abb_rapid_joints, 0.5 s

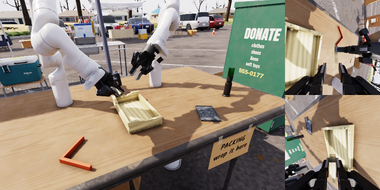R joints 16 33 13 102 -55 66 23, 463 -73 188, -14 65 -75, -15 -76 -63, 15. L joints -19 22 -44 120 -54 29 13, 422 31 243, 15 -69 -71, 15 -69 71, 32. Camera 1073 -218 460, -83 35 -43, 41 91 -4
T_ROB_R: MoveAbsJ [16.0,32.9,13.4,102.5,-54.9,66.2,22.7], vmax, fine, tool0;
T_ROB_R: g_MoveTo 15.5;
T_ROB_L: MoveAbsJ [-19.4,21.5,-43.7,120.5,-53.7,28.6,13.5], vmax, fine, tool0;
T_ROB_L: g_MoveTo 32.1;

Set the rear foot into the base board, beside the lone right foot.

T_ROB_R: MoveAbsJ [18.7,33.5,12.9,101.9,-58.6,65.9,20.3], vmax, fine, tool0;
T_ROB_R: g_MoveTo 0.4;
T_ROB_L: MoveAbsJ [-19.4,21.5,-43.8,120.5,-53.7,28.6,13.5], vmax, fine, tool0;
